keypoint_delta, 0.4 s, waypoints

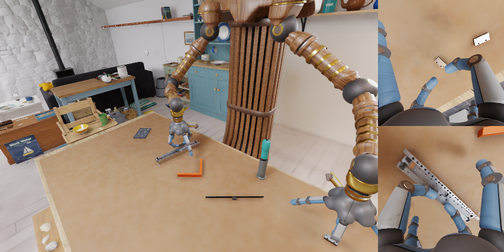R -101 685 978, 0 100 1, -83 0 -55, 32, tips 0 -26 163, 116 0 177, 0 26 163, -116 0 177. L 472 670 386, 0 100 0, 72 0 69, 32, tips 0 26 163, 146 0 157, 0 -26 163, -146 0 157. Base. Camera 737, -4 49 87, 100 7 0

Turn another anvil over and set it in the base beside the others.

R499508501490499489515499505t500511493i500500500m500484489r500500500 L500500500503500503496500497t500500500i500500500m500500500r501500500 B500500500
